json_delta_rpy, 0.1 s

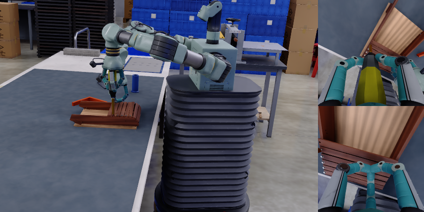R 493 85 73, 1 10 -99, -36 -93 -10, 0, tips 0 -6 132, 5 3 132, -6 3 131. L 514 220 185, 0 0 -100, 80 -60 0, 27, tips 0 20 144, 10 -20 143, -22 2 143. Base. Camera 489 1777 652, -11 -94 -33, -99 10 5

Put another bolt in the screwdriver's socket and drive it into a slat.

{"left": {"position": {"x": -0.6, "y": -0.1, "z": -1.6}, "grip": 0.08}}
